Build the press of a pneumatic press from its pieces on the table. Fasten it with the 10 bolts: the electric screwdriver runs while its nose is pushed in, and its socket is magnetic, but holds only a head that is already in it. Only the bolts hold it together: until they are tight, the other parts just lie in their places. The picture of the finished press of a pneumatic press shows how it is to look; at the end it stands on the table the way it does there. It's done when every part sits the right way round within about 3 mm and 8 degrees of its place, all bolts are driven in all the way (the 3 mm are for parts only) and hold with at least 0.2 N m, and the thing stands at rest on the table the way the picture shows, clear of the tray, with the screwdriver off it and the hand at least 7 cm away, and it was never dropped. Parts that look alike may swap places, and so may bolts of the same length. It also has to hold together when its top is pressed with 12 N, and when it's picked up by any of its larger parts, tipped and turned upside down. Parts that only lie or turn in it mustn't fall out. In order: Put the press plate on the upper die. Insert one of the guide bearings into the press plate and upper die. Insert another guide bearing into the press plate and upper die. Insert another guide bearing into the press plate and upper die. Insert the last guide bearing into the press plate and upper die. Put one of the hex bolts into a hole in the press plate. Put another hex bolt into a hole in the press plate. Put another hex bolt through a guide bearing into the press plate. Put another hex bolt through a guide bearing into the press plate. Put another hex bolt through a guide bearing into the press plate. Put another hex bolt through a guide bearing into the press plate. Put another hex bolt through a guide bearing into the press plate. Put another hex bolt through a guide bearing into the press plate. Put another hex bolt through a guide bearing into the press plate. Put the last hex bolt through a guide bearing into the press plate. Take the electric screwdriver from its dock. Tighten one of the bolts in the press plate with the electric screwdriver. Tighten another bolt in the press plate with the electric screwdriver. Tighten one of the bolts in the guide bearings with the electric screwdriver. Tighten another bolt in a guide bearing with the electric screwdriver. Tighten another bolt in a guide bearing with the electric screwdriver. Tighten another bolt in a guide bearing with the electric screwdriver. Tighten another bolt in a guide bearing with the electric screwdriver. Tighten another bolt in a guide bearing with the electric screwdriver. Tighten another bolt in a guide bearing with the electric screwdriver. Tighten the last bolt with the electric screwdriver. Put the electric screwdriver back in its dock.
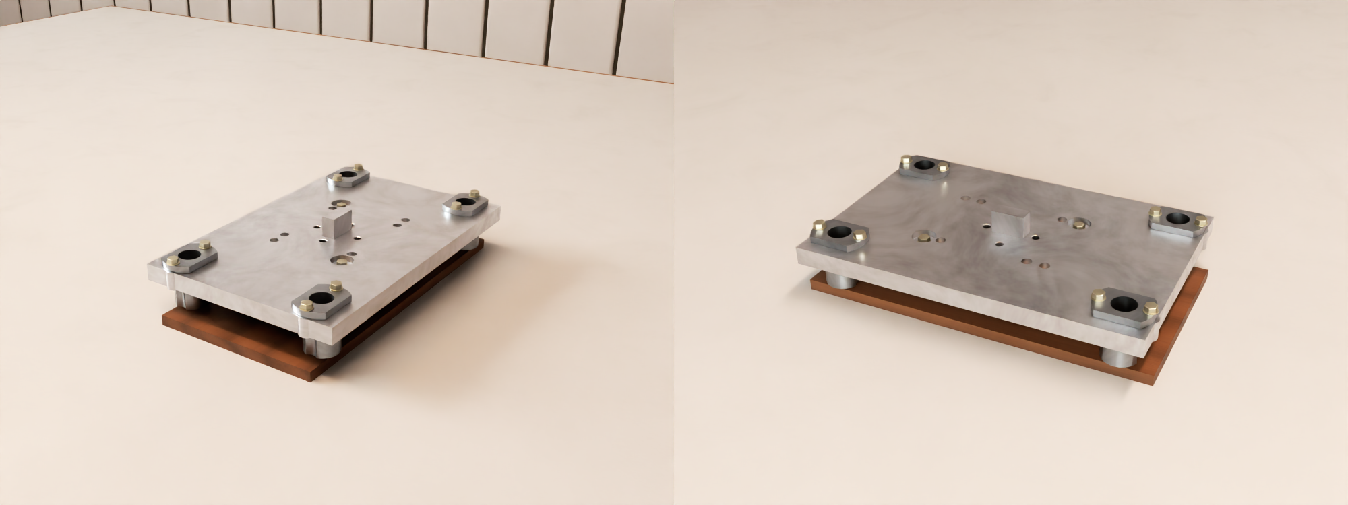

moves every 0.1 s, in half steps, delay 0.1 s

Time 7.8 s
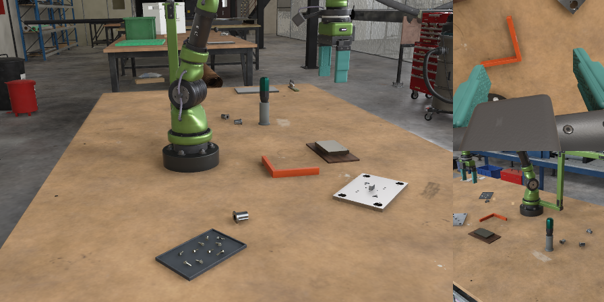C518 R564543512500600500515500401094e493482543

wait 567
R501496497500498500500
R504494494500496500500
R511498489500490500500
R518506486500484500460
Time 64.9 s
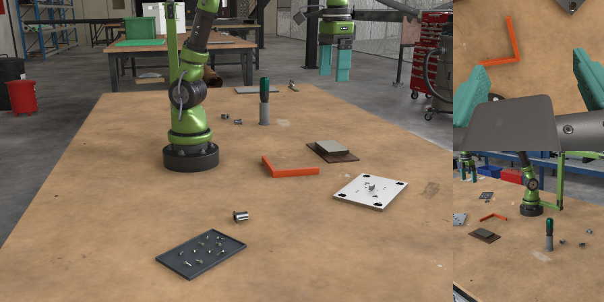C518 R565542511500600500518500402094e493482543

R526520479500478500460
R532532472500470500460
R538550466500464500500
R540562460500462500460
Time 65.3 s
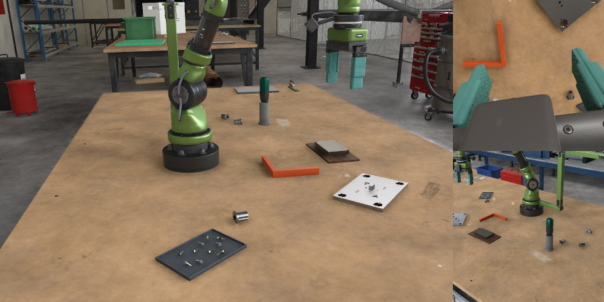C518 R571547506499600500537501407084e500485539

R540570460499462498460
R542576464499464498460
R538580470499468498473
R532584472499470498500
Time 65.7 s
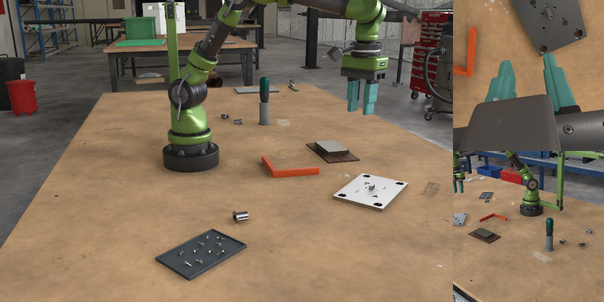C518 R579561499499600500559501419033e510492532

R527588475498474501500
R522590479498478501500
R518586485499484498500
R513580490499490498500
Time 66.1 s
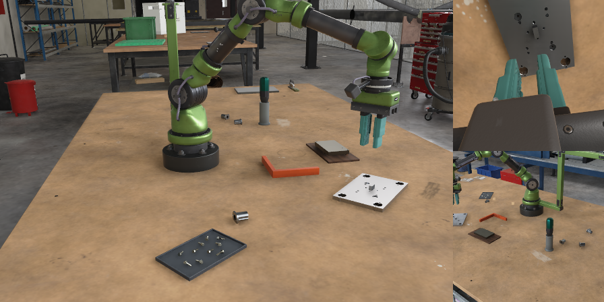C518 R586582493499600500575501434021e519500526

R508570493500494500500
R502560495500496500500
R500548496
R501538497499498498500
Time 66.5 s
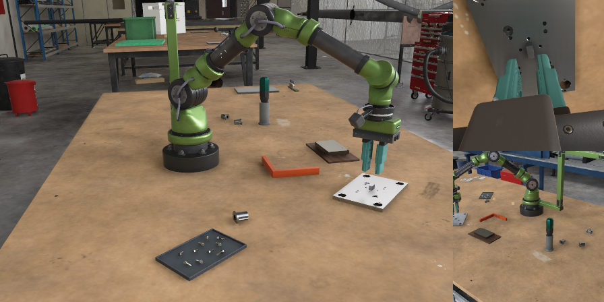C518 R587597492499600500578500437021e523507522

R502530499
R503522501
R503514501
R502508499
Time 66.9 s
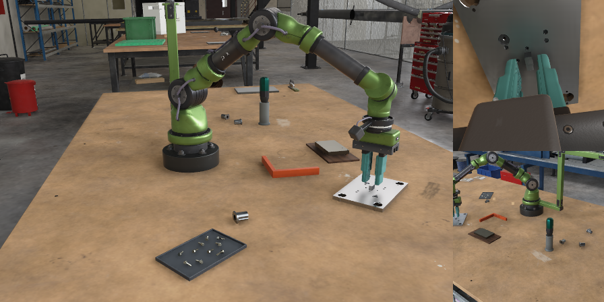C518 R588603491500600500578500438021e525509521

hold
hold
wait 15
R500502500
R500504500
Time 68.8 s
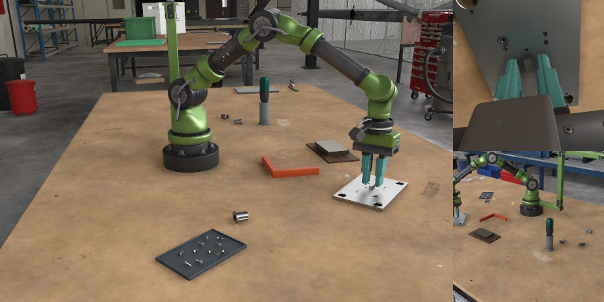C518 R588604491500600499578500438021e525510521

R500508500
R500510500
R500510500
R500510500
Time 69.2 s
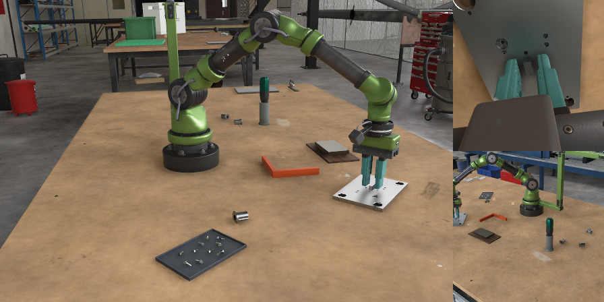C518 R588606491500600500578500438021e526511520

R500508500
R500506500
hold
R500502500
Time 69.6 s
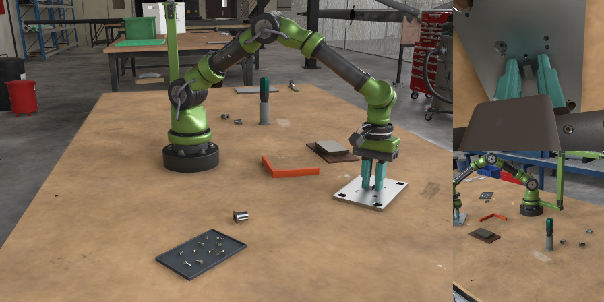C518 R588607491500600499578500438021e526511520

R500502500500500500479
hold
hold
hold
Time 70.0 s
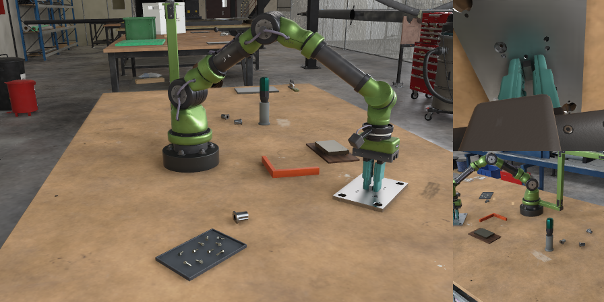C518 R588607491500600500578500438008e526512520

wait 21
R500496500
R500490500
R500480500
R500470500
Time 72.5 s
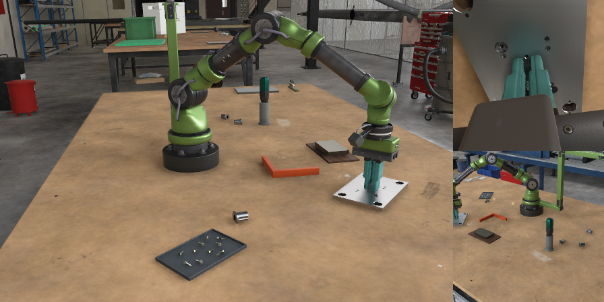C518 R588607491500600500578500438007e526511520

R498460507500506500500
R500454522500518500500
R499460537500530500500
R494470545500538500500
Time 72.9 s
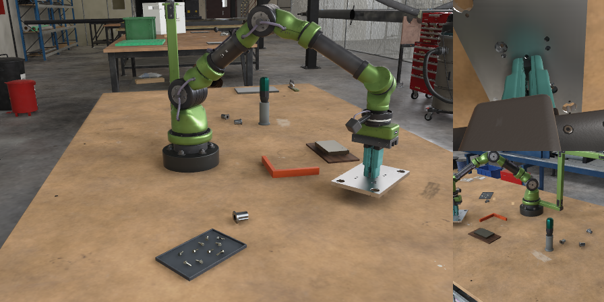C518 R588600493500600499574500433007e524507523

R495476552500542500500
R497480553502544499500
R498484555502546499500
R497486553500546500500
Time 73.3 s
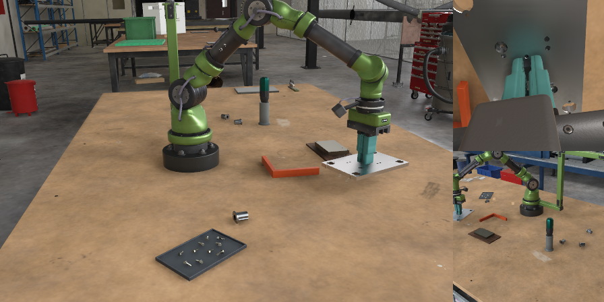C518 R586594505500600500546500411007e522501530

R497488553500544500500
R495490552501544502500
R495492553501544502500
R496492555500544500500
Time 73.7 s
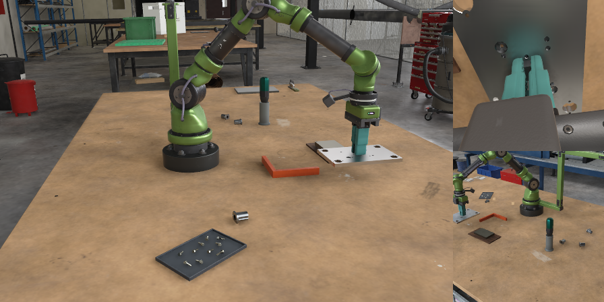C518 R585592517499600500513500401007e521498538

R499492556500544500500
R498492555500544500500
R496492555502544499500
R495492553502544499500
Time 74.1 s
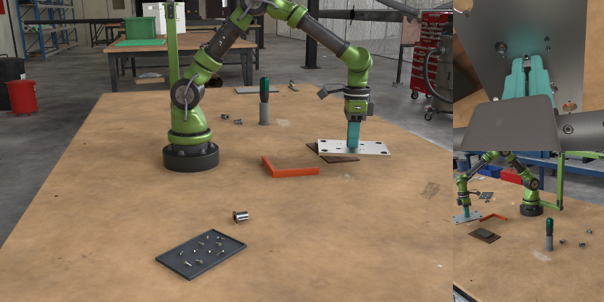C518 R585592528499600500483500401007e520496546

R493494554500544500500
R495496553500542500500
R495498553500544500500
R497500553500544500500
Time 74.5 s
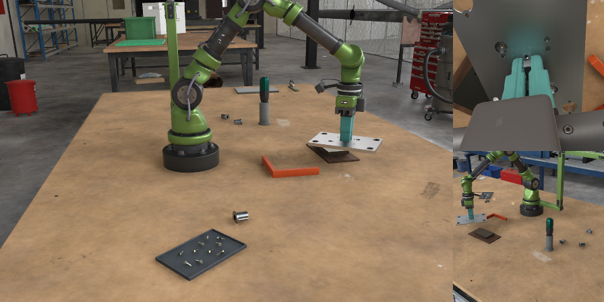C518 R583591541500600500448500415007e518494552

R496500551500544500500
R495502552500544500500
R495500553500544500500
R495500553500544500500
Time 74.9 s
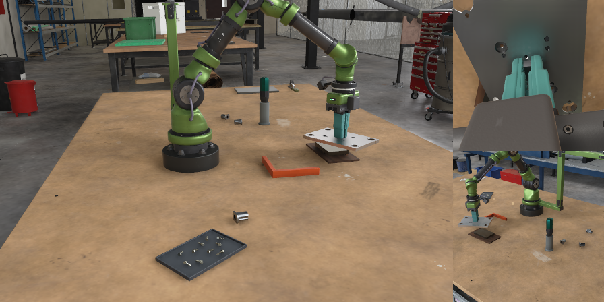C518 R582592551500600500425500434007e517493559

R496504549500542500500
R497506546500538500500
R497506542502534499500
R499508535502530499500
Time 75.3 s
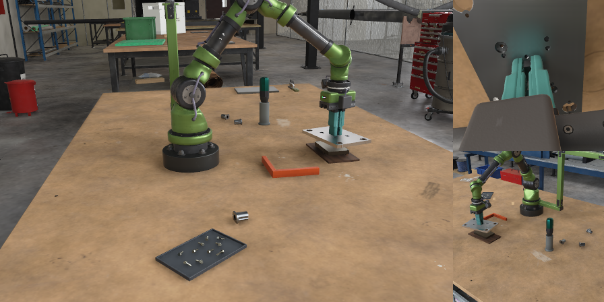C518 R581593563500600500407500464007e516494565

R499512526500524500500
R500514522500518500500
R499516513500510500500
R500516506500504500500
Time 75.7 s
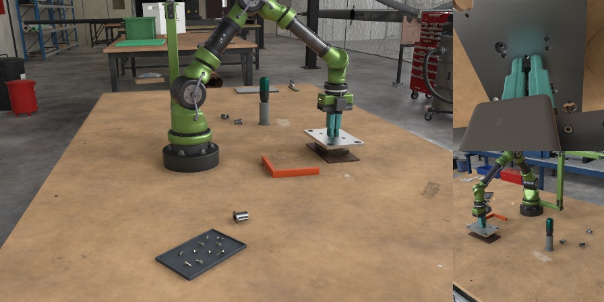C518 R581597569500600500402500480007e517495569

R501514502
R500508500
R497504499
hold
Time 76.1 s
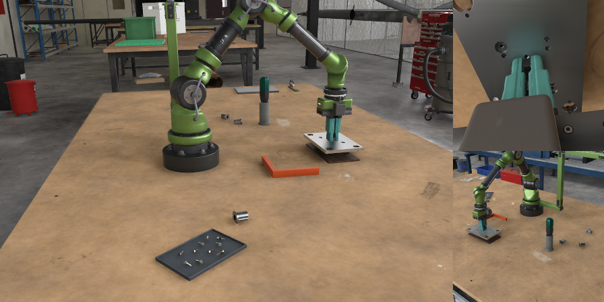C518 R581600569500600500402500481007e518497570

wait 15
R501498502
R501500502
R501502502
hold
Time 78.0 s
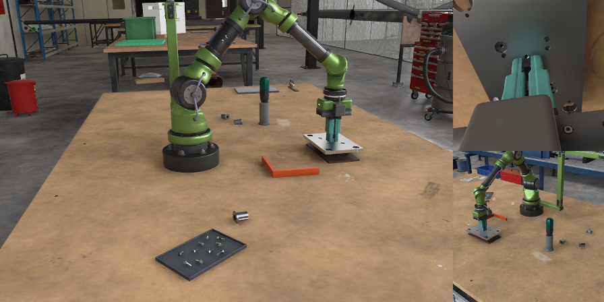C518 R581601569500600500402500481007e518497570

R500500500
hold
R500500500
hold
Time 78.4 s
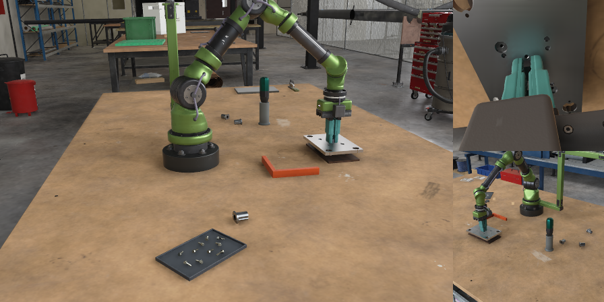C518 R581601570500600501402500481007e519497570

R500500500
R500500500
R500500500
R500500500
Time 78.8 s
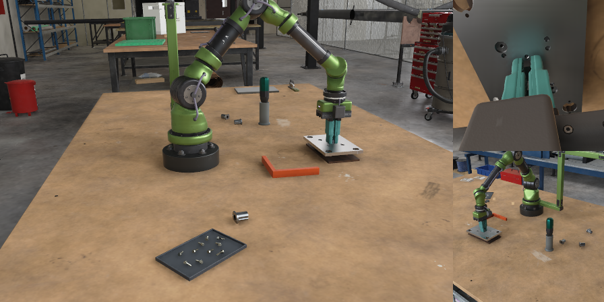C518 R581602570500600501402500481007e519497571

R501500502
R501500502500500500500
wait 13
R500504500500500500514
R500504500500500500512
hold
hold
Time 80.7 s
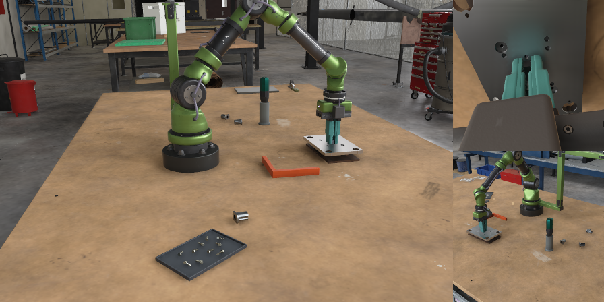C518 R581602570500600500402500482014e519497571

R498502501
hold
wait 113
R500496500
R500488500
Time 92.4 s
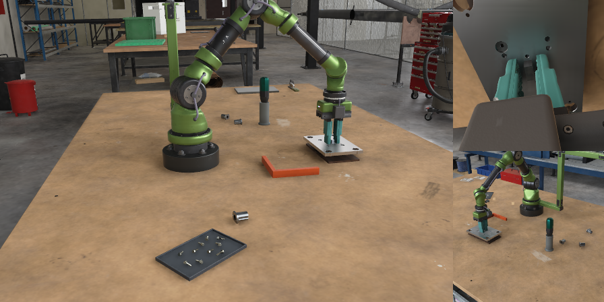C518 R581602570500600500402500482019e519497571

R501476497
R500468494499498498521
R487470477499490498500
R469478454501480497500
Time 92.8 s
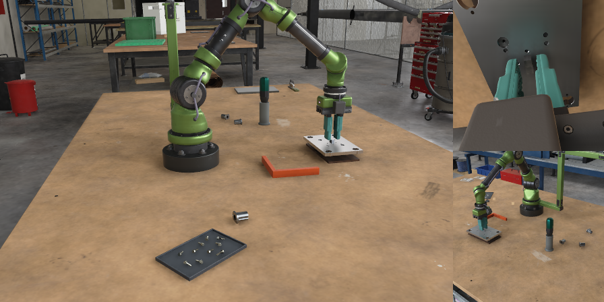C518 R581598569500600500402500481019e517496570

R455484436500472496500
R446486429500468496500
R442490424500468496500
R443492421500466496500
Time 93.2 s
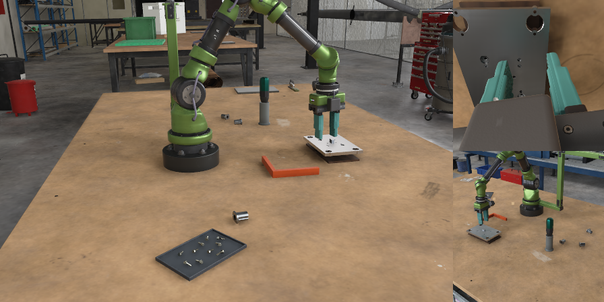C518 R572593556503600501407504462040e509488562

R444494423500466496500
R443496426500468494500
R444498429498468494500
R448498432498468494500
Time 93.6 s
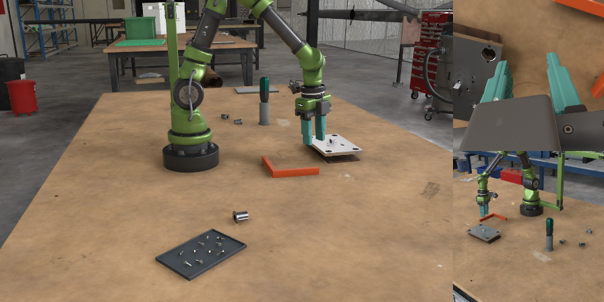C518 R560592540508600503420508441040e499483553

R452498433499470496500
R455498434499472496500
R455500436498472494500
R456504438498472494500
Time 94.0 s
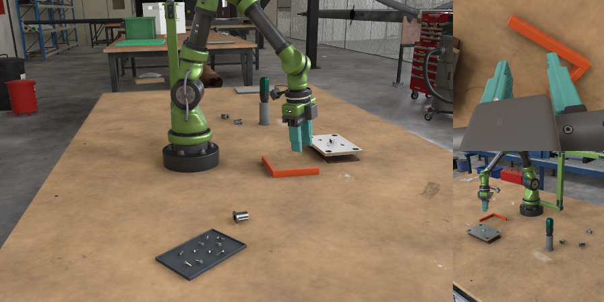C518 R549592525511599504436511424040e492481548

R456504438496472495500
R455502436496472495500
R455502436496472495500
R454504438496474495500
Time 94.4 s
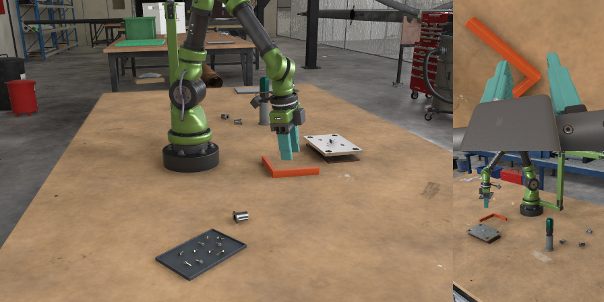C518 R539592511515599505454512412040e489481544

R452504439496474495500
R453504441498474494500
R456504442498472494500
R457504440496472495500
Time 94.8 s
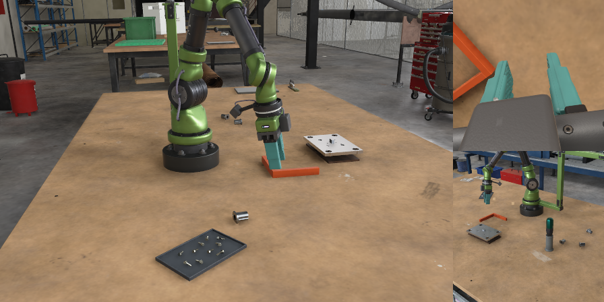C518 R529593497518598507472511405040e488481539

R456504438493472494500
R455504436495472493500
R456508438496474495500e515514462
R459510439496474495500e523518461
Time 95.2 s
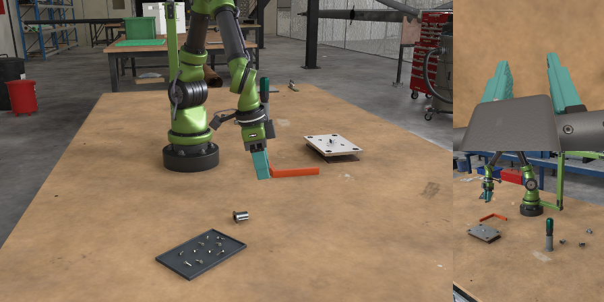C518 R521594486521597507491509401040e489483532

R459512441493474494500e523522461
R456512442493476494500e520524458
R457512446495476493500e520526458
R461512451495478493500e520528458
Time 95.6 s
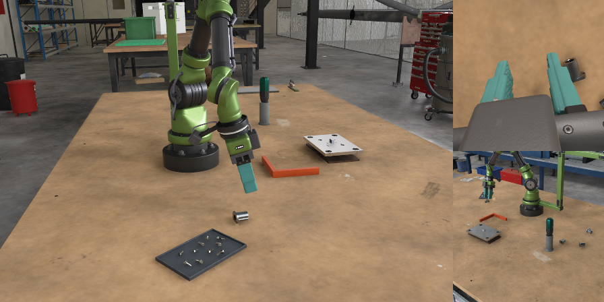C518 R512596472524597508510506401040e494488523

R465514456494482496500e517528461
R472514462495484498500e515526466
R479514468497488497500e514526469
R482514475497490497500e515524473
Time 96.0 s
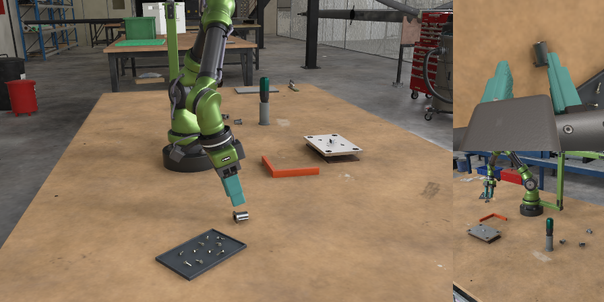C518 R503599461527596509527502404040e498494514

R488516485
R494518491500496500500e514518486
R499514496500498500500
R502508499e514510499
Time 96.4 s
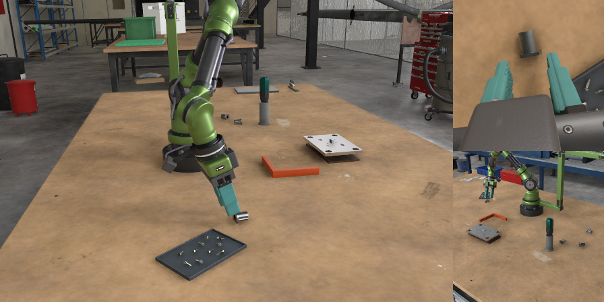C518 R500603457527596510532500405040e501498509

hold
hold
hold
hold
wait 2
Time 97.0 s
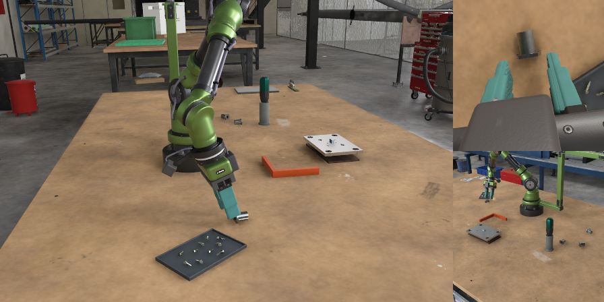C518 R500604457528596509532500405040e502500509

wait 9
R500502500
R499506498e509508496
R499510498
R502512499e515514494
R500514500
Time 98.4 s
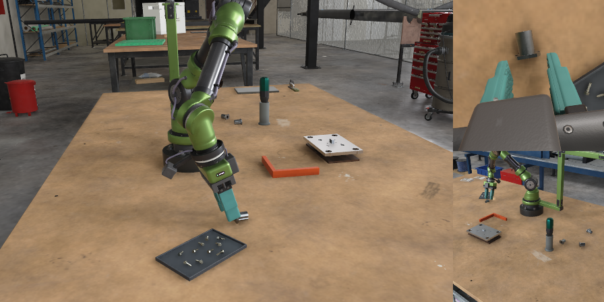C518 R500605456528596509532500405040e504501508

R500514500
R500514500
R500512500
R500508500
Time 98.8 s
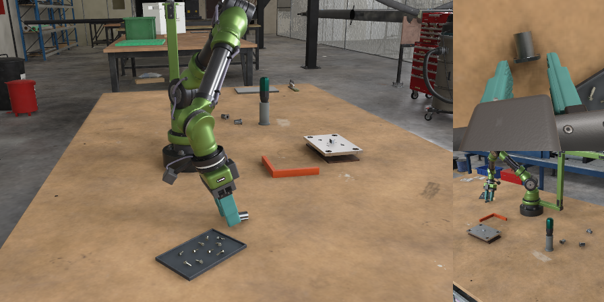C518 R501608456528596509532500405040e505503507

hold
hold
R500500500500500500460
hold
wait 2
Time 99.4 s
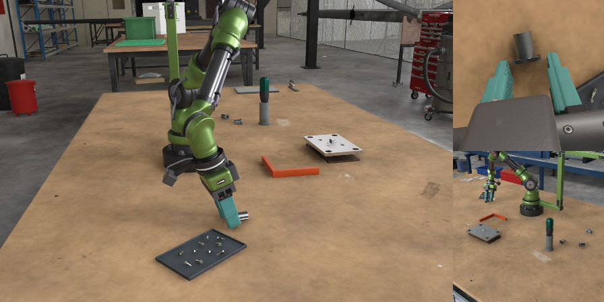C518 R501609456528596509532500405040e505503506

hold
hold
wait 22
R500494500
R499488498
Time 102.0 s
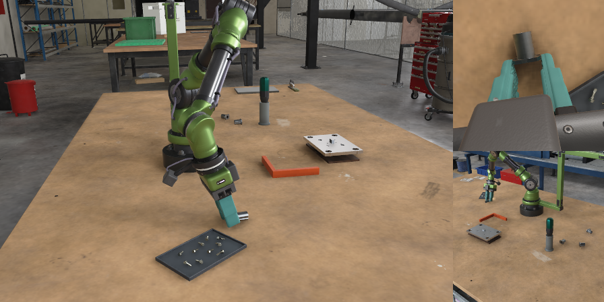C518 R501609456528596509532500405029e505503506

R501476502500502500500
R505466507502504499500
R517462515506514498500e504482526
R529460525511526496500
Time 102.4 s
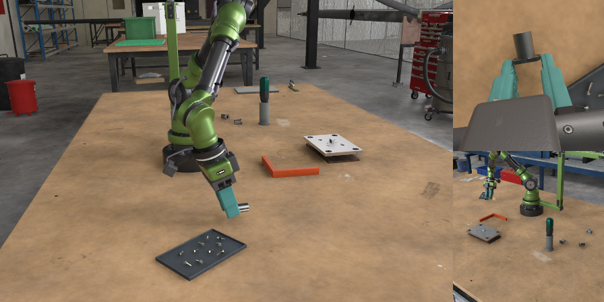C518 R501604457528596509531500405029e505501509

R538464537517536493500
R545470543519544493500
R548476546520548492500
R549478547522548491500
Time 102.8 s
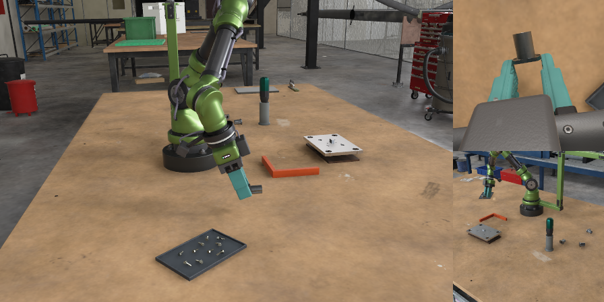C518 R510596465536593511501512401029e506496517

R547482548524546490500e510488537
R547488548527546492500
R549490547528544493500
R552486550528544493500
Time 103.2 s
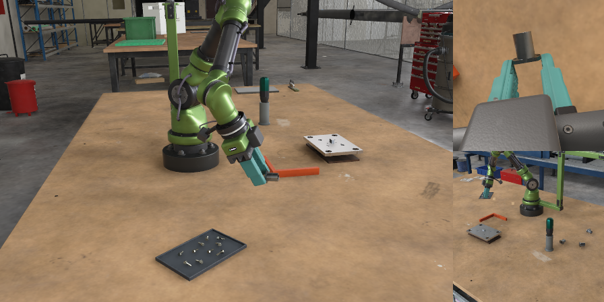C518 R520592476546588514468531410029e508493526

R553486552529544493500
R552488550529544493500
R551490549532542494500
R551490547532542494500
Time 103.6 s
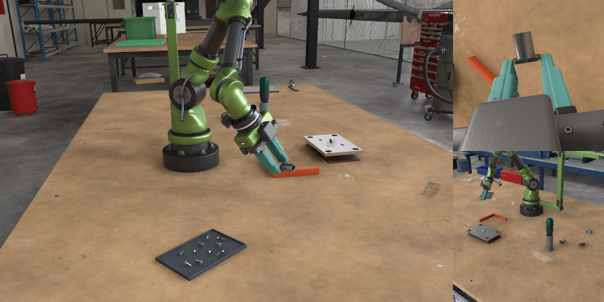C518 R532590487555582516443550435029e508490534

R549492547535540495500e509498533
R549492549535540495500
R549494549535540495500
R549496547536538494500
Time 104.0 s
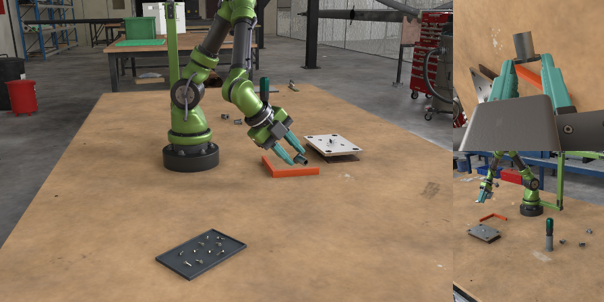C518 R543588498563576518430565470029e509489542

R546496546539538495500
R547496548539536495500
R549494547539536495500
R551494547542536497500e514508531
